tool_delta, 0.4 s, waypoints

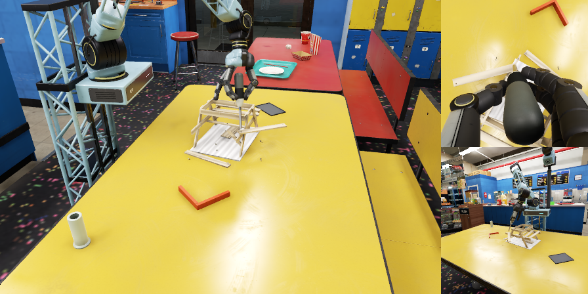R 73 485 1275, 1 91 -41, -100 -2 -6, 24, tips 0 -21 175, 30 20 177, 0 26 178, -30 95 176. Base. Camera 729, 0 49 87, 100 1 0

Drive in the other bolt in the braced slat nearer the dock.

R501499499500499500485t500523490i500481492m500478492 B500500500
